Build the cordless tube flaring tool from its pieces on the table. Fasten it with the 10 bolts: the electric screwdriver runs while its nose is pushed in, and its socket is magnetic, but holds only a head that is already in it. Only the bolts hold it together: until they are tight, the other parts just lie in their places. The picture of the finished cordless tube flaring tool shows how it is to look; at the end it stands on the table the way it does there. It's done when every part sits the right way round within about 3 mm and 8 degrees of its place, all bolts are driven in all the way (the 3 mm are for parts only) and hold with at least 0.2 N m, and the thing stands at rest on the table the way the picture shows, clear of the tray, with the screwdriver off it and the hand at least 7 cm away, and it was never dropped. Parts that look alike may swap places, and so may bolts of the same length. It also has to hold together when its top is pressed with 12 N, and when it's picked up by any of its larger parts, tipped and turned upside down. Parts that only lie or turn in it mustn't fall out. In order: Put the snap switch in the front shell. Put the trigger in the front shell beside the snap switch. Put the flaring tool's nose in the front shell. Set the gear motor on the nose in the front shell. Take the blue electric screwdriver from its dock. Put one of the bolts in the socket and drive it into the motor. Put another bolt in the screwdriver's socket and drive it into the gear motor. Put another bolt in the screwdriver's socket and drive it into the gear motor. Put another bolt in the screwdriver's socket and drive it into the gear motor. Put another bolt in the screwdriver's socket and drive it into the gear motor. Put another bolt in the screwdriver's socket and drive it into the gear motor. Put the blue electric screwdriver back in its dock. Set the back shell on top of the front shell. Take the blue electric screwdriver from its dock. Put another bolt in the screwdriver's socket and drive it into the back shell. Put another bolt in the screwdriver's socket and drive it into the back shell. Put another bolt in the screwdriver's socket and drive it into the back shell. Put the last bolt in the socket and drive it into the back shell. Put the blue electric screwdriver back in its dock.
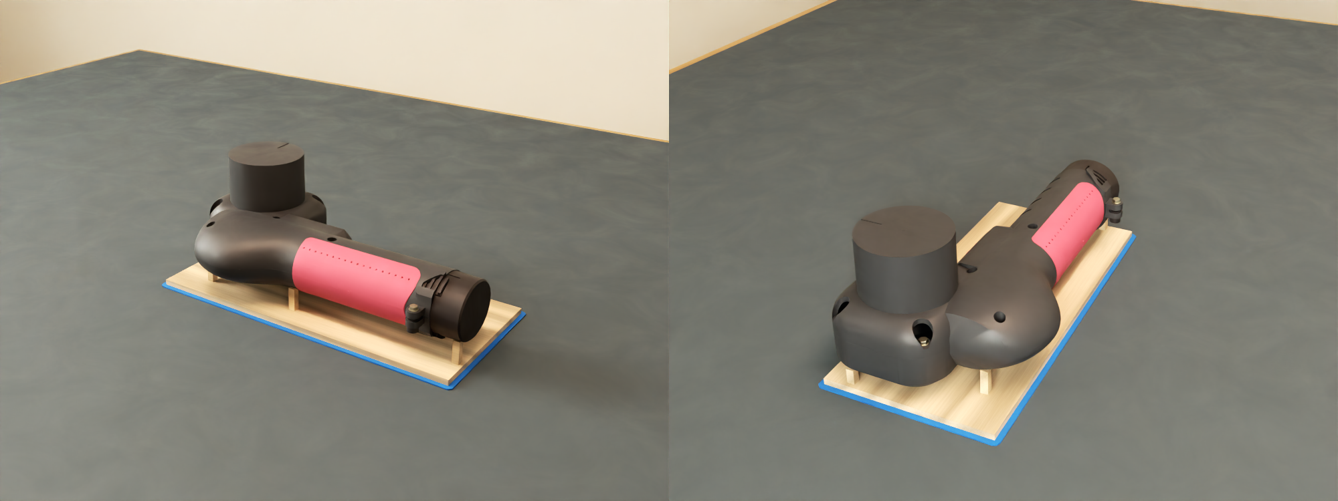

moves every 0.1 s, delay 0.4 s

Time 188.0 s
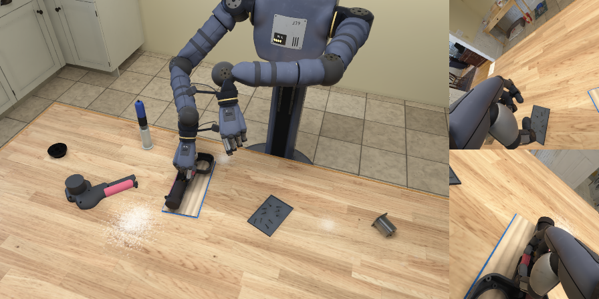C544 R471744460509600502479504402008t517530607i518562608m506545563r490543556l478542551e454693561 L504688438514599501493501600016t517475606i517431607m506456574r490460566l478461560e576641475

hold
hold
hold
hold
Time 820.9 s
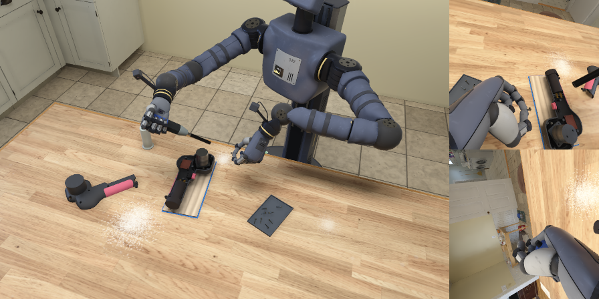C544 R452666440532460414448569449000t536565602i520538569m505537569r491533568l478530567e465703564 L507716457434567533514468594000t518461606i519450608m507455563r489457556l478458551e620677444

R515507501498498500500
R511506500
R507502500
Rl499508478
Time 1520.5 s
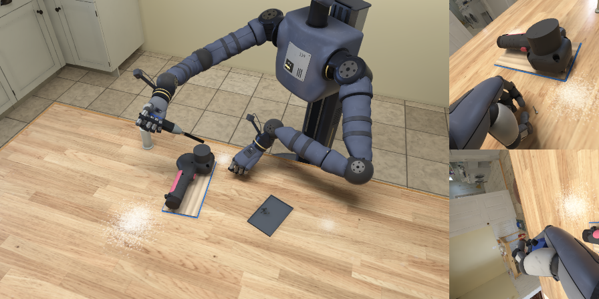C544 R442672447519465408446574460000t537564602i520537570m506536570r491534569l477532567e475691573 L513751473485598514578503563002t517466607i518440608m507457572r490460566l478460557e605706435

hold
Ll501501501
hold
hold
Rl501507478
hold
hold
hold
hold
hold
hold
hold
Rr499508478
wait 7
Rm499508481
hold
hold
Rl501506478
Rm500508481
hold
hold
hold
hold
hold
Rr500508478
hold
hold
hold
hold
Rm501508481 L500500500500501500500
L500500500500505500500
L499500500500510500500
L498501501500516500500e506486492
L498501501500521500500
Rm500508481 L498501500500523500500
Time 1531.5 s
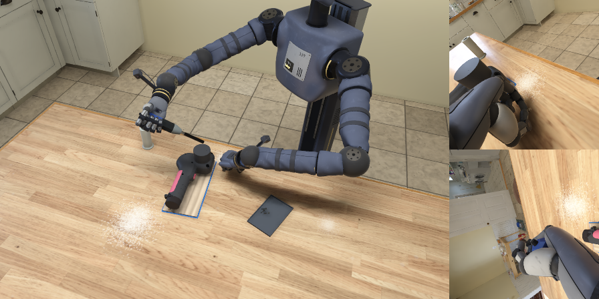C544 R442672447519465408446574460000t537564602i520537570m505536570r490534569l477532568e475691573 L510752475512598517577502436000t517461607i519449609m507455563r490457556l478458551e596690429

L499483492507468491500
Ri500506483 L499483492508467492500
L499484492509467493500
L500484492509467494500
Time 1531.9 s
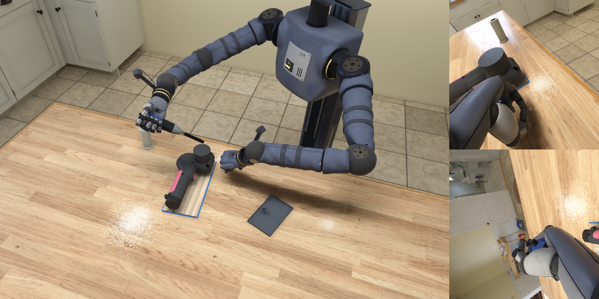C544 R442672447519465408446574460000t537564602i520537570m505536570r491534569l477532568e475691573 L509745472514594530596494474000t517461607i519449609m507455563r490457556l478458551e600685426

L501484492510467495500
L501483493511467497500
L500484493511467498500
L500484492511467499500
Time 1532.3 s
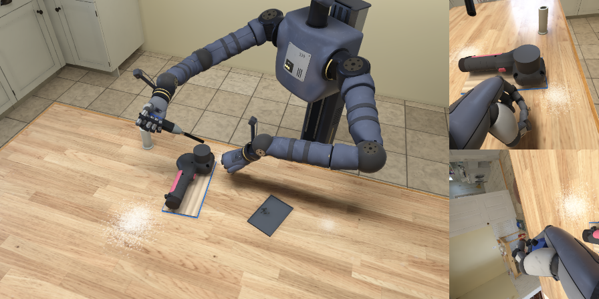C544 R442672447519465408446574460000t537564602i520537570m505536570r491534569l477532568e475691573 L508738469504588547596484522000t517461607i519449609m507455563r490457556l478458551e606681425

L502485493511467501500e511497500
Rm501508481 L503485494511468502500
L502485495510470503500
L502487495509473504500
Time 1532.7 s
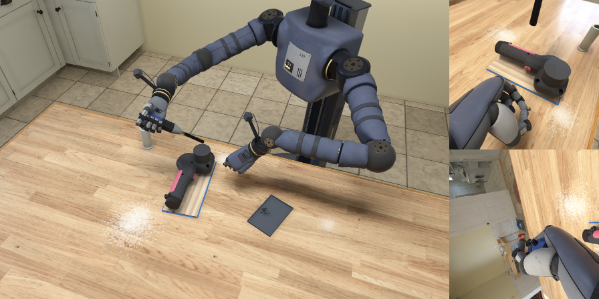C544 R442672447519465408446574460000t537564602i520537570m505536570r491534569l477532568e475691573 L508731467483581557578475558000t517461607i519449609m507455563r490457556l478458551e610681425

L501489496507477504500
Rm500508481 L500492497506482502500
L500495499504488502500
L500497500502493501500
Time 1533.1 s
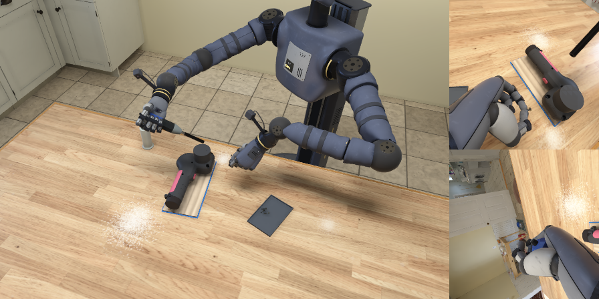C544 R442672447519465408446574460000t537564602i520537570m506536570r491534569l477532568e475691573 L507724463451569553542466584000t517461607i519449609m507455563r490457556l478458551e615681425

Rr499508478
hold
hold
hold
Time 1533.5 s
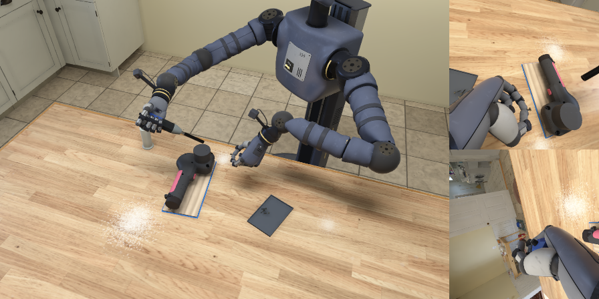C544 R442672447519465408446574460000t537564602i520537570m506536570r491534569l477532568e475691573 L507721462439564546526461588000t517461607i519449609m507455563r490457556l478458551e614682425

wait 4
Lt504486491
hold
hold
Ri501505482
hold
Li503513490
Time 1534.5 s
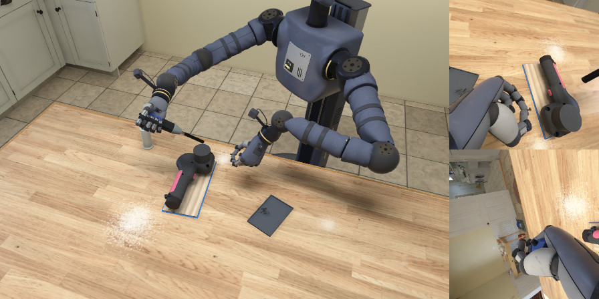C544 R442672447519465408446574460000t537564602i520537570m506536570r490534569l477532568e475691573 L507721462439564546525461589000t517461607i519449609m507455563r490457556l478458551e614682425

hold
hold
hold
hold
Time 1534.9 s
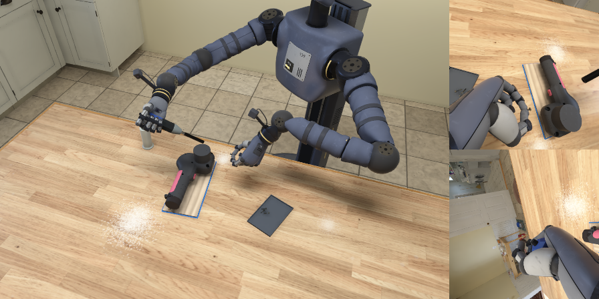C544 R442672447519465408446574460000t537564602i520537570m506536570r490534569l477532568e475691573 L507721462439564546525461589000t518461607i519449609m507455563r490457556l478458551e614682425

hold
Ri500506482m499508481
hold
hold
Rm500508481r500508478
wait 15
Rm501508481
hold
hold
hold
Rm500508481r499508478
hold
hold
R503501500
R508505501501501499500
R515511502502502498500
R521516503502502498500
R524517504502502499500
R525517503502502499500
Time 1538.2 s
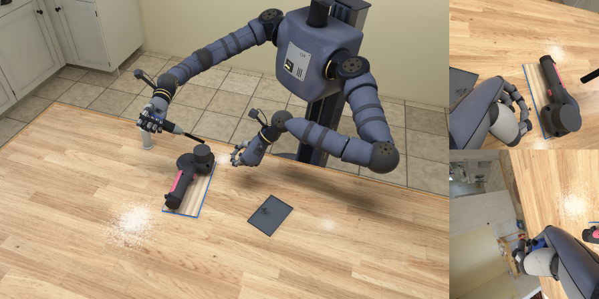C544 R443672447519465408446574461000t537564602i520537570m506536570r490534569l477532568e475691573 L507721462439564546525461589000t518461607i519449609m507455563r490457556l478458551e614682425

R523515501502502498500e516528497 Lt502485491
R519512499
R515509498
R511505499
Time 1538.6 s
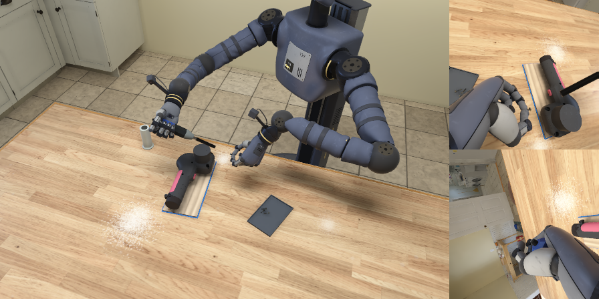C544 R452680449516467407445576464000t537564602i520537570m506536570r490534569l477532567e477698575 L507721462439564546525461589000t518461607i519449609m507455563r490457556l478458551e614682425

R508503500
hold
hold
L501499501
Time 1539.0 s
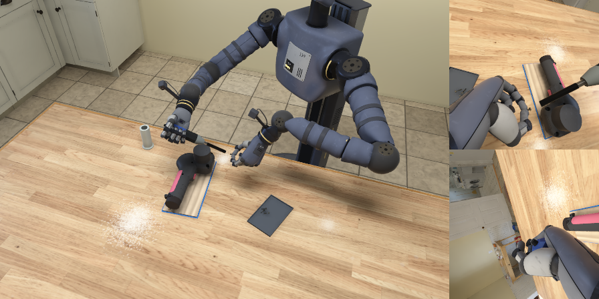C544 R459685448514468406446577466000t537564602i520537570m506536570r490534569l477532567e482708575 L507721462439564546525461589000t518461607i519449609m507455563r490457556l478458551e614683425

Ri501506483 L500500501
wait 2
R500499501501501500500
hold
Rm499508481
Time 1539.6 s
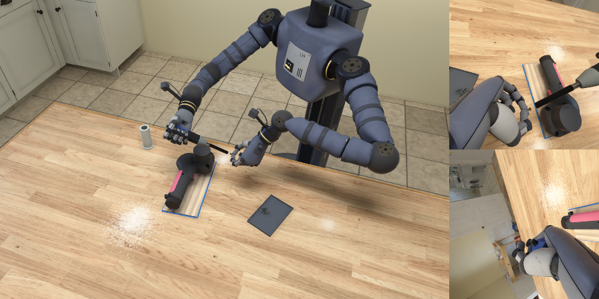C544 R461686448514468406446577465000t537564602i520537570m506536570r490534569l477532567e483709574 L507721462439564546525461589000t518461607i519449609m507455563r490457556l478458551e614683425

hold
hold
R501499500m500508481
Rr500508478
hold
L501498500
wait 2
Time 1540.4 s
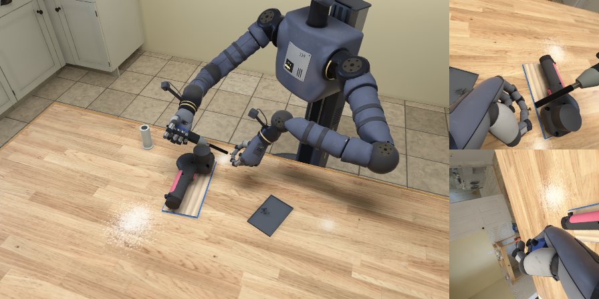C544 R461686448513468406445577466000t537564602i520537570m505536570r491534569l477532567e484710574 L507721462439564546525461589000t518461607i519449609m507455563r490457556l478458551e614683425

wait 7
Ri500506483
hold
hold
hold
hold
hold
hold
Rr499508478
hold
Rm501508481
hold
hold
Rm500508481
hold
hold
hold
hold
hold
L498500501501500500500
L496500501
L496500501
L497499501
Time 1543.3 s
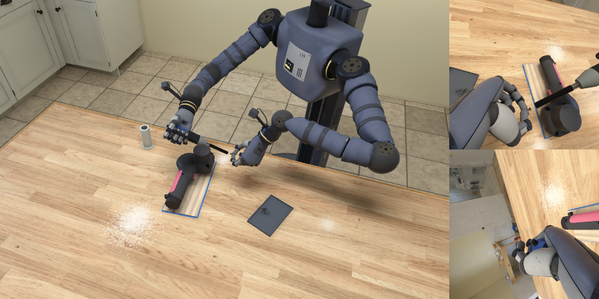C544 R461686448513468406445577466000t537564602i520537570m506536570r490534569l477532567e484710574 L507721462439564546525461589000t518461607i519449609m507455563r490457556l478458551e614682425

Ri501505483 L497498501
L497497500
L498498500
L498500500
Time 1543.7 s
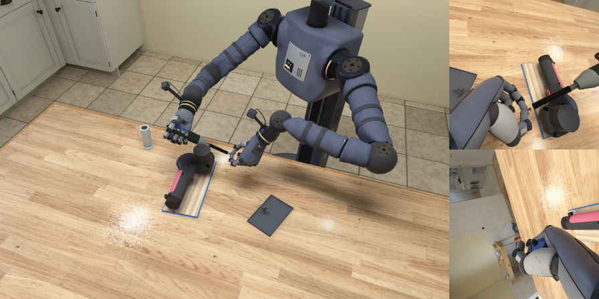C544 R461686448513468406445577466000t537564602i520537570m506536570r490534569l477532567e484710574 L505721462439564547525460588000t518461607i519449609m507455563r490457556l478458551e612683425

L499500500498499500500
L500499500496498500500
L500498501501501500500
L500498501508504500500
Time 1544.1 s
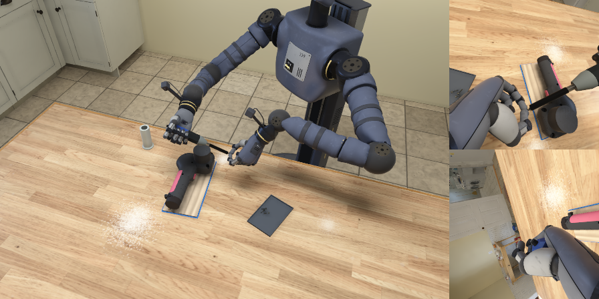C544 R461686448513468406445577466000t537564602i520537570m506536570r491534569l477532567e484710574 L504720462439564546525460588000t518461607i519449609m507455563r490457556l478458551e611683425

L501499501504502500500e504495499
L501499501496498501500
R500499500500500499500 L500499502494497501500
L499501502497498500500
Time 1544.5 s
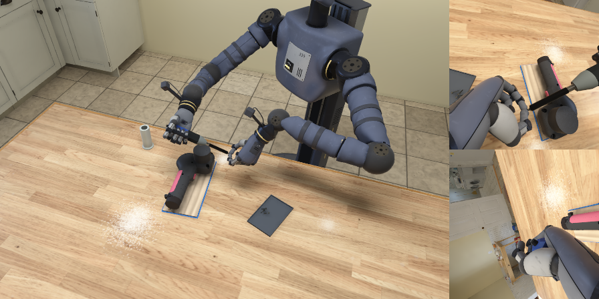C544 R460686448514468406445577466000t537564602i520537570m506536570r491533569l477532567e483709574 L504720463440563549526458587000t518461607i519449609m507455563r490457556l478458551e612683425

L500502500503502499500
L500501499508505499500
Rr500509478 L501500499504502500500
Rm499508481 L500499501497498500500
